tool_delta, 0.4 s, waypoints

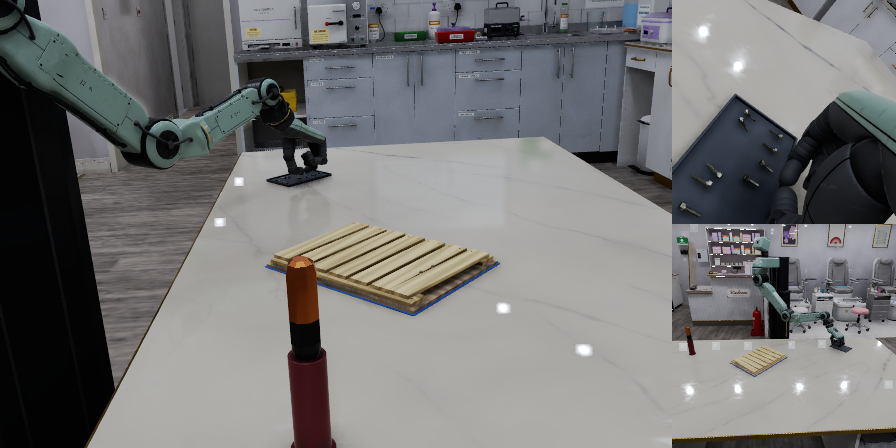R -101 425 1690, 2 100 1, 75 -2 66, 0, tips 22 45 128, 24 68 131, 8 53 89, -13 49 80. Base. Camera 445, -2 32 95, 100 5 0

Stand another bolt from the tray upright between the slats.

R502501505499501500501i500500500m500500500r500500500 B500500500
